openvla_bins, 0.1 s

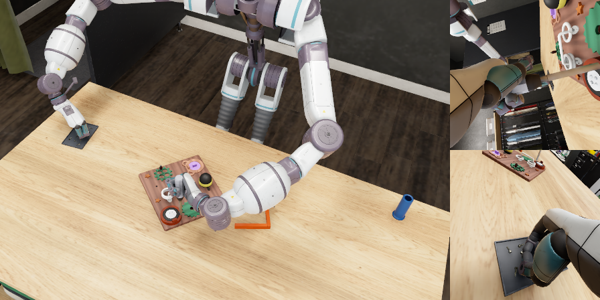R -615 -73 1940, 6 60 80, 58 63 -52, 0, tips 24 50 133, 28 66 135, 8 54 92. L -224 137 1542, -96 9 25, -7 82 -57, 0, tips 81 -119 97, 31 -42 82, 7 -45 73. Base. Camera 2149, 5 -69 -72

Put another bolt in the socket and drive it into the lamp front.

128 128 129 128 128 128 0 128 128 128 128 128 128 128 128 127 128 129 128 128 128 128 0 128 128 128 128 128 128 128 128 128 128 128 128
